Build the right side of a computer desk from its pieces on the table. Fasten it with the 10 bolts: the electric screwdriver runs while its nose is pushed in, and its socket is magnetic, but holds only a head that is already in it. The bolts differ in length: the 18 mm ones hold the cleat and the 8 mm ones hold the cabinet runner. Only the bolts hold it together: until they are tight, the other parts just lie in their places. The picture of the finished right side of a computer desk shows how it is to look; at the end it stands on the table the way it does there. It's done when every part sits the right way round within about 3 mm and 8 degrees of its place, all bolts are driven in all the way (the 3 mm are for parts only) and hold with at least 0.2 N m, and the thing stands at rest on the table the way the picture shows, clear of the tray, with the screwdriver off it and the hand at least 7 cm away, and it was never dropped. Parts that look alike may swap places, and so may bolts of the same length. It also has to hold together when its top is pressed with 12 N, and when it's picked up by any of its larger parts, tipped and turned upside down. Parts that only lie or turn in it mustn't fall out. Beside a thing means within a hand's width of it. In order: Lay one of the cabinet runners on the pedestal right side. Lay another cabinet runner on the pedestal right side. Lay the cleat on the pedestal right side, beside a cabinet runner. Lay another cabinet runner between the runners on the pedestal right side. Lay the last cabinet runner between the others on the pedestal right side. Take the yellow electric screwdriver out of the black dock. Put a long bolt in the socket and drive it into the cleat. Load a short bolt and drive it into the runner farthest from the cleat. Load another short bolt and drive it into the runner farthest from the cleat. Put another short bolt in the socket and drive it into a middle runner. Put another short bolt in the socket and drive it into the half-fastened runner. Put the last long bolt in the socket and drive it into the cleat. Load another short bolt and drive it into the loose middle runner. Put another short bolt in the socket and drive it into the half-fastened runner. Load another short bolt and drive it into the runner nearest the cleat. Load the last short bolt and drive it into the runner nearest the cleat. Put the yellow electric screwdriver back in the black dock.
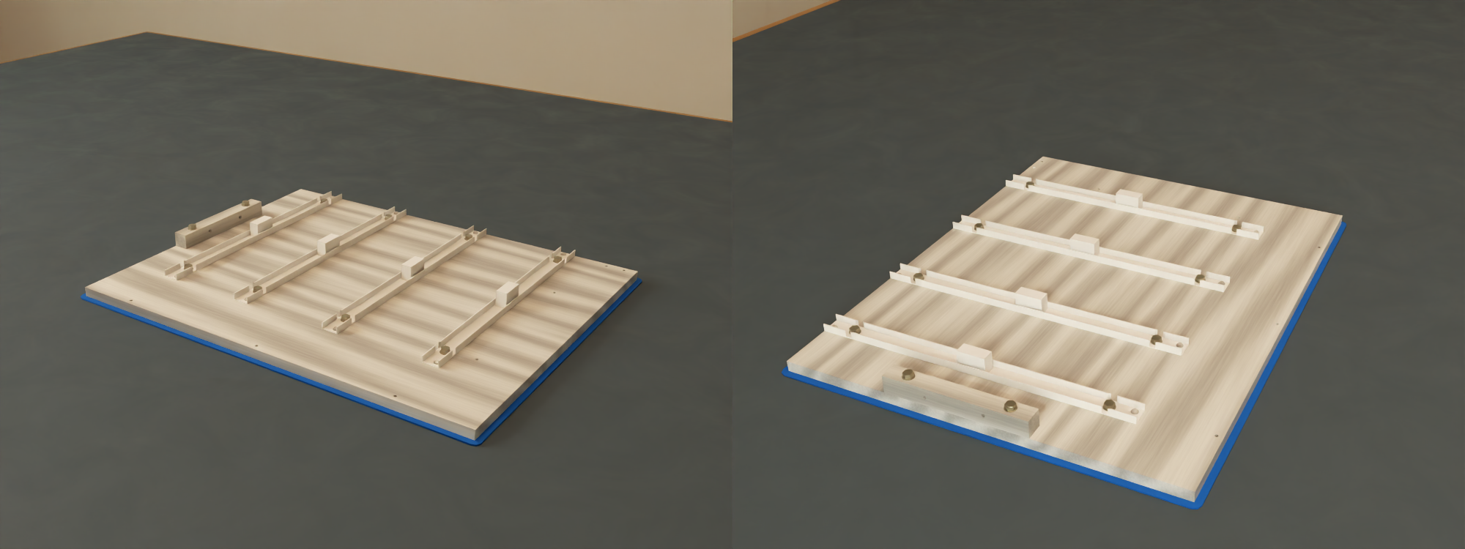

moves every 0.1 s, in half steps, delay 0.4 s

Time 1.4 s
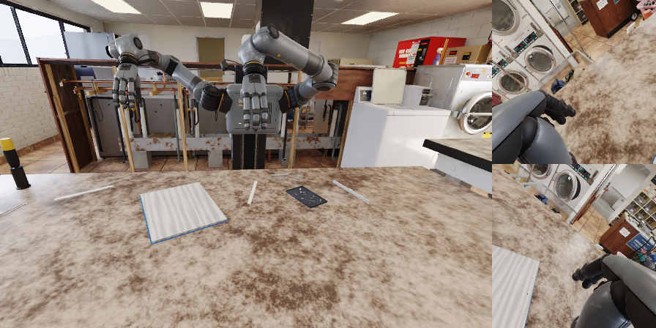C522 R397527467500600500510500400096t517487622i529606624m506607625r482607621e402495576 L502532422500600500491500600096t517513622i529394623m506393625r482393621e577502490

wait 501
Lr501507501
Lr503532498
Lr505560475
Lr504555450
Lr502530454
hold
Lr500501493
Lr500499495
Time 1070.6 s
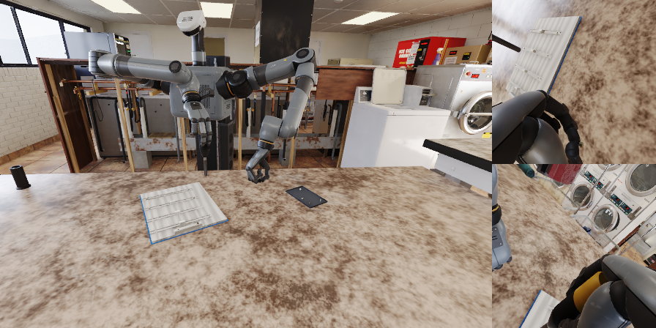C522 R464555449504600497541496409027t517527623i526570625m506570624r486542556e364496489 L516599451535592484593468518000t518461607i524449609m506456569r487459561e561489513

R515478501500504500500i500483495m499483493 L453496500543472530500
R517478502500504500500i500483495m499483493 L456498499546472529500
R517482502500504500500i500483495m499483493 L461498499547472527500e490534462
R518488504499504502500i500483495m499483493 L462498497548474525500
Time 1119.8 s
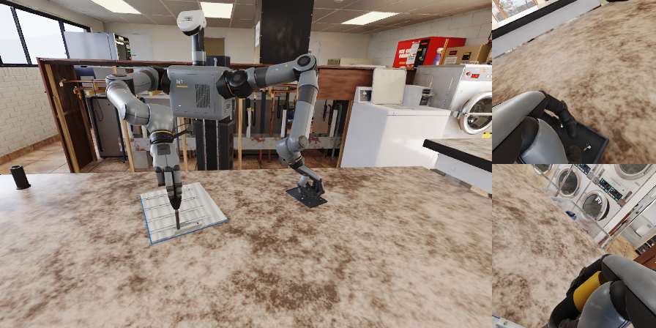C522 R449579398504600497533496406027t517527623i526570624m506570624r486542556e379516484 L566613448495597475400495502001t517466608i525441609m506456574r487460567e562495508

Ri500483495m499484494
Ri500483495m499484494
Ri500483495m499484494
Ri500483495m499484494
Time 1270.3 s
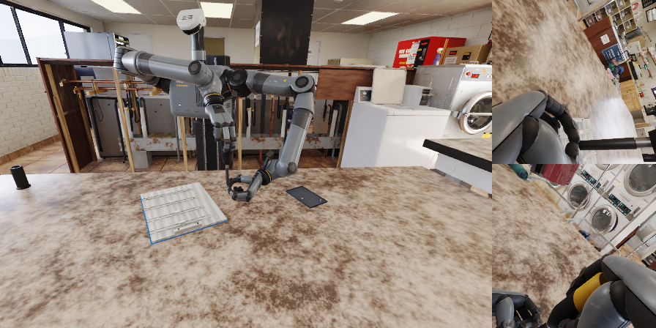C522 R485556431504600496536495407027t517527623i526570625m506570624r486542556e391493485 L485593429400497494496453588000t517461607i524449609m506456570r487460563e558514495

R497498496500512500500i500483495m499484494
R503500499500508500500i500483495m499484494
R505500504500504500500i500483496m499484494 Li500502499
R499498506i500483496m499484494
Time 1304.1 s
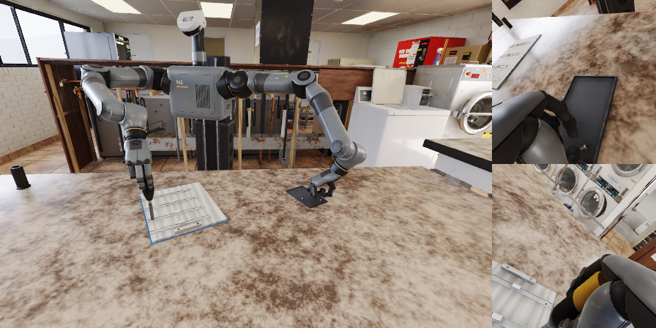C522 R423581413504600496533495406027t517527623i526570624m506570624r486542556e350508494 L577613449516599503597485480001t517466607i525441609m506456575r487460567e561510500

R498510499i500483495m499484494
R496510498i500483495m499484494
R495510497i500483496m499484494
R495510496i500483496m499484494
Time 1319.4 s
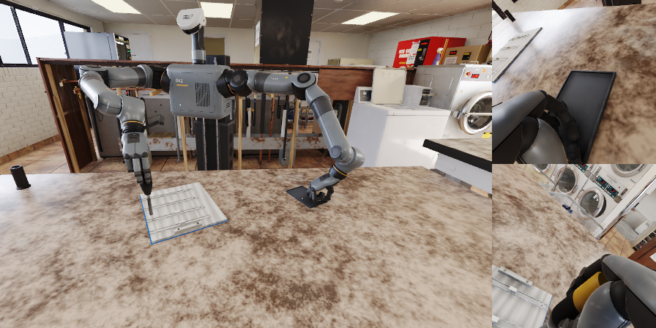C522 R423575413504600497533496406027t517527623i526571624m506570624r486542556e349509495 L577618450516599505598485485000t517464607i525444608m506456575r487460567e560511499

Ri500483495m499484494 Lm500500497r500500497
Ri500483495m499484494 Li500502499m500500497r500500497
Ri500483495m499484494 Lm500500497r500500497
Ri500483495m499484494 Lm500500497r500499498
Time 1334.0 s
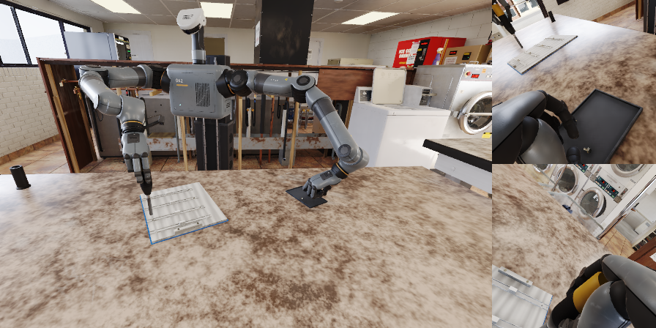C522 R423575413504600497533496406027t517527623i526570624m506570624r486542556e349509495 L572613452502597525600496506002t517467608i525441609m506456575r487460567e559515497

Ri500483495m499484493 L500510504500508500500
Ri500483495m499484494
Rt505534486i500483495m499484494
Ri500483495m499484494
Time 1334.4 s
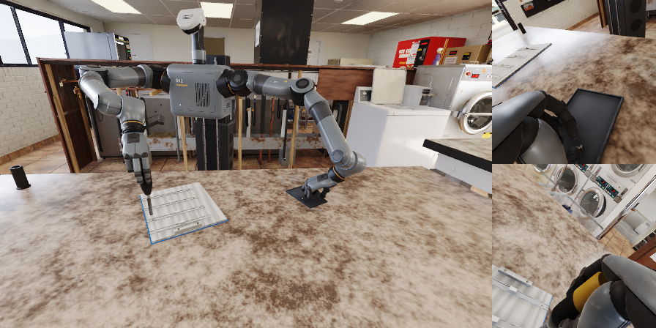C522 R423575413504600497533496406027t517527623i526570624m506570624r486542556e349509495 L572616454508597524598496481002t517467608i525441609m506456575r487460567e558518495

Ri500483495m499484494
Ri500483495m499484494 L499500502
Ri500483495m499484494 L499502502
Ri500483495m499484494
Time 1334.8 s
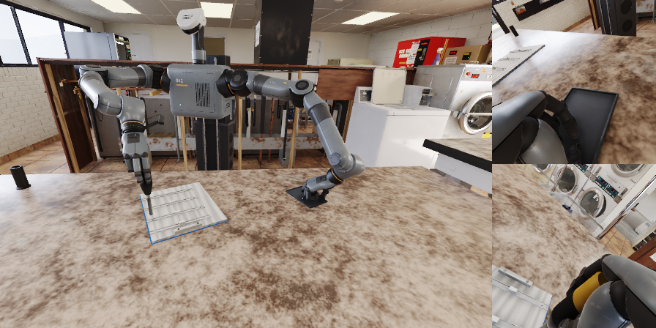C522 R423575413504600497533496406027t517527623i526570624m506570624r486542556e349509495 L572617454509597524598496479002t517467608i525441609m506456575r487460567e558518495

Ri500483495m499484494 L500502500
Ri500483495m499484494 L500504500
Ri500483495m499484494
Ri500483495m499484494 L499498502
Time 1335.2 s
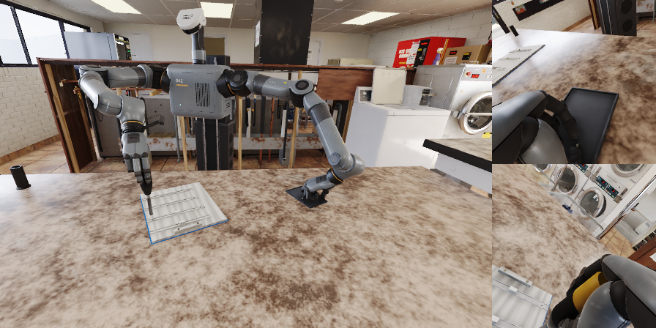C522 R423575413504600497533496406027t517527623i526571624m506570624r486542556e349509495 L572617454509597524598496479002t517467608i525441609m506456575r487460567e558518495

Ri500483495m499484494
Ri500483495m499484494
Ri500483495m499484494 L500500500
Ri500483495m499484494
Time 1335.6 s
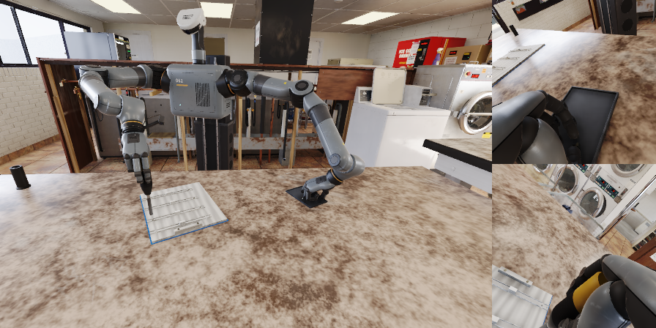C522 R423575413504600497533496406027t517527623i526571624m506570624r486542556e349509495 L572618454509597524598496480002t517467607i525441609m506456575r487460567e558519495

Ri500483495m499484494
Ri500483495m499484494
Ri500483495m499484494
Ri500483495m499484494
Ri500483495m499484494
Ri500483495m499484494
Rt504534486i500483495m499484494
Ri500483495m499484494
Ri500483495m499484494
Ri500483495m499484494
Ri500483495m499484494
Ri500483495m499484494 Lt500495500i499505500
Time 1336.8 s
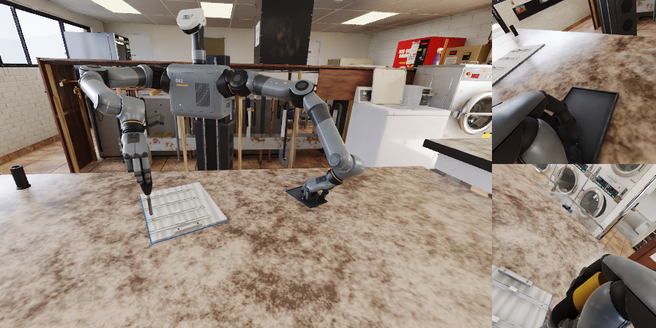C522 R423575413504600497533496406027t517527623i526570624m506570624r486542556e349509495 L572618454509597524598496480002t517467608i525441609m506456575r487460567e558519495

Ri500483495m499484494
Ri500483495m499484493 L500502500t500495500i499506500
Ri500483495m499484493 Lt500496500i499505500
Ri500483495m499484494
Ri500483495m499484494 Lt500497500
Ri500483495m499484494 Lt500500499i500502498m500500499r500500499
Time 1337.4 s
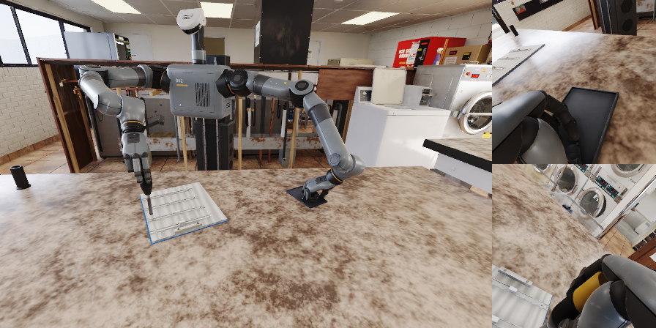C522 R423575413504600497533496406027t517527623i526570624m506570624r486542556e349509495 L572618454509597524598496480000t517462608i525445609m506456575r487460567e558519495

Ri500483495m499484494 Lm500500497r500500498
Ri500483495m499484494 Lt500499499i500503498r500500497
Ri500483495m499484494 Lm500500497
Ri500483495m499484494 Lm500500498r500499498
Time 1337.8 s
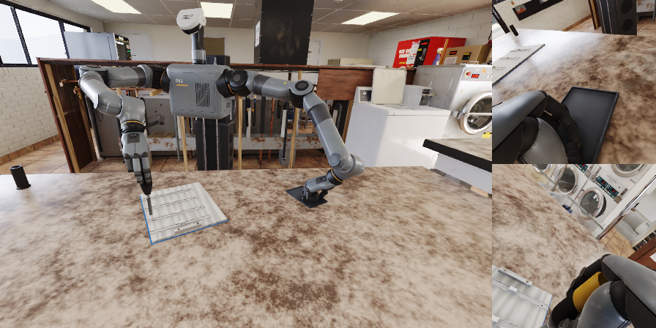C522 R423575413504600497533496406027t517527623i526570624m506570624r486542556e349509495 L572618454509597524598496480000t517460608i524448610m506456575r487460567e558519495

Ri500483495m499484494 Lm500500498
Ri500483495m499484494 Li500502499
Ri500483495m499484494 Lr500500499
Ri500483495m499484494
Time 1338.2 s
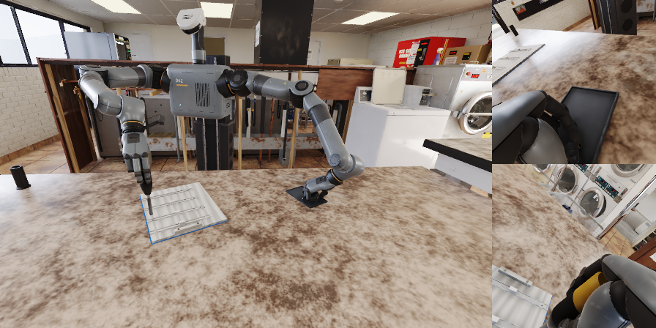C522 R423575413504600497533496406027t517527623i526570624m506570624r486542556e349509495 L572618454509597524598496480000t517461607i524449609m506456572r487460564e558519495

Ri500483495m499484494
Ri500483495m499484493
Ri500483495m499484493
Ri500483495m499484494
Ri500483495m499484494
Ri500483495m499484494
Ri500483495m499484494
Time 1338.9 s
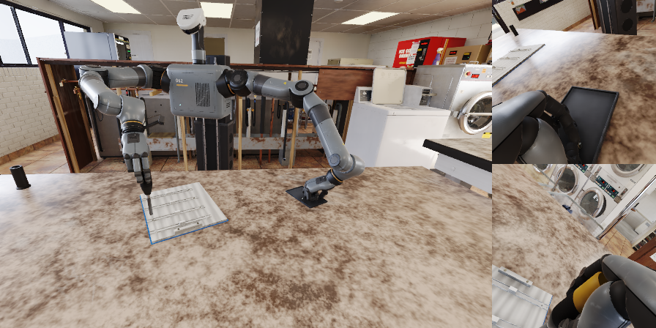C522 R423575413504600497533496406027t517527623i526570624m506570624r486542556e349509495 L572618454509597524598496480000t517461607i524449609m506456570r487459562e558519495

Ri500483495m499484494
Ri500483495m499484494
Ri500483495m499484494
Ri500483495m499484494
Ri500483495m499484494
Ri500483495m499484494
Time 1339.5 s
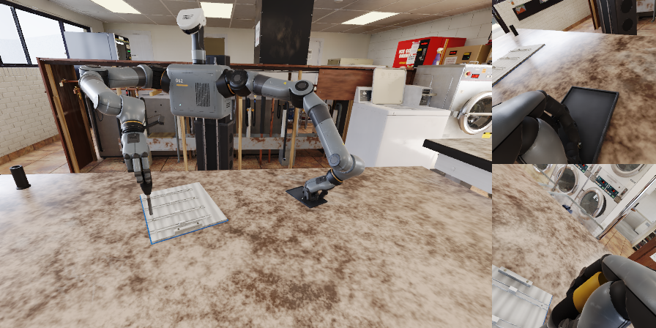C522 R423575413504600497533496406027t517527623i526570624m506570624r486542556e349509495 L572618454509597524598496480000t517461607i524449609m506456570r487459562e558519495

Ri500483495m499484494
Ri500483495m499484494
Ri500483495m499484494
Ri500483495m499484493
Ri500483495m499484493
Ri500483495m499484494
Ri500483495m499484494
Ri500483495m499484494
Ri500483495m499484494
Ri500483495m499484494
Ri500483495m499484494
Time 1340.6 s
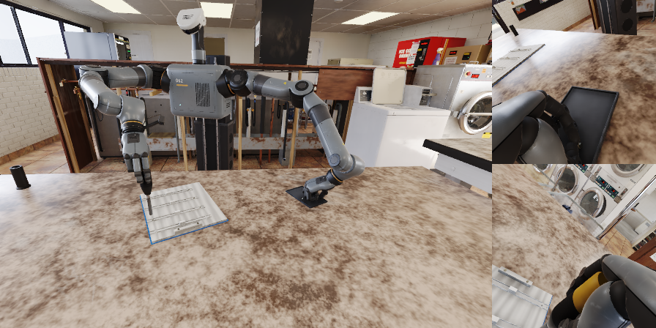C522 R423575413504600497533496406027t517527623i526570624m506570624r486542556e349509495 L572618454509597524598496480000t517461607i524449609m506456570r487459562e558519495

Ri500483495m499484494
Ri500483495m499484494
Ri500483495m499484494
Ri500483495m499484494
Ri500483495m499484494
Ri500483495m499484494
Ri500483495m499484494
Ri500483495m499484493
Ri500483495m499484493
Ri500483495m499484494
Ri500483495m499484494
Ri500483495m499484494
Ri500483495m499484494
Ri500483495m499484494 Lt501498499
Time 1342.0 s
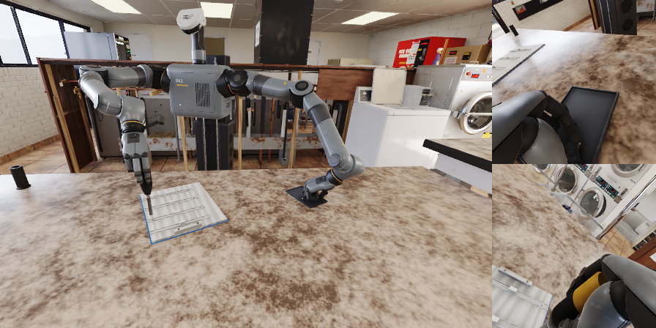C522 R423575413504600497533496406027t517527623i526570624m506570624r486542556e349509495 L572618454509597524598496480000t517461607i524449609m506456570r487459562e558519495

Ri500483495m499484494
Ri500483495m499484494
Ri500483495m499484494
Ri500483495m499484494
Ri500483495m499484494
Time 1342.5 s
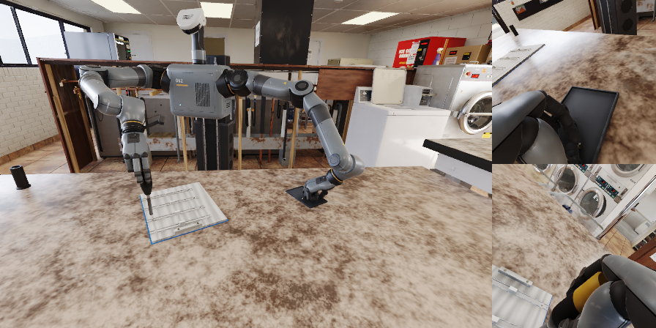C522 R423575413504600497533496406027t517527623i526570624m506570624r486542556e349509495 L572618454509597524598496480000t517461607i524449609m506456570r487459562e558519495

Ri500483495m499484494
Ri500483495m499484494 L500496500
R503494504500502500500i500483495m499484494 L500482500
R507492508i500483495m499484493 L499462497501504498500
R513488511500504500500i500483495m499484493 L493448492504512497500
R516486512500506500500i500483495m499484494 L486446482508524493500
R522486515500508500500i500483495m499484494 L477462464511540487500
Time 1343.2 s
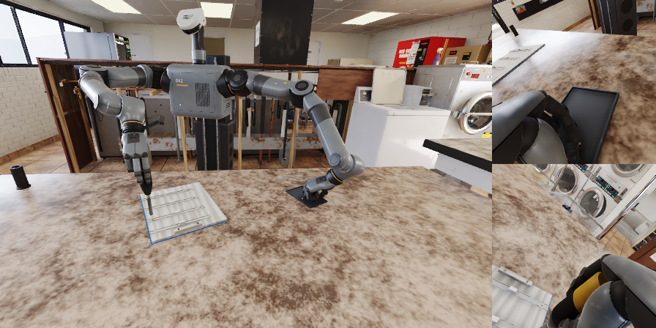C522 R423575413503600497532496405027t517527623i526570624m506570624r486542556e349508495 L572616454509597524598496479000t517461607i524449609m506456570r487459562e558518495

R526484519500510500500i500483495m499484494 L469482454512554484500
R527482522500510500500i500483495m499484494 L465490454511558481500
R528480525500512500500i500483495m499484494 L462490459509558478500
R531476528500512500500i500483495m499484494 L458490466505558476500
